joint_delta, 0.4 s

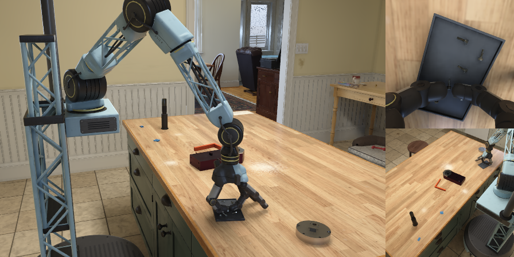R joints 66 52 19 102 -29 31 -30, 470 -524 768, 0 0 -100, 100 2 0, 6, tips 0 -16 158, 30 123 159, 0 13 160, -30 124 157. Torso joints 505. Camera -14 -1526 1362, 32 91 -26, 94 -33 0

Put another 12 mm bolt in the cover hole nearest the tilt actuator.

R500500500500500500500494t500505500i500502498m500495500r500500500
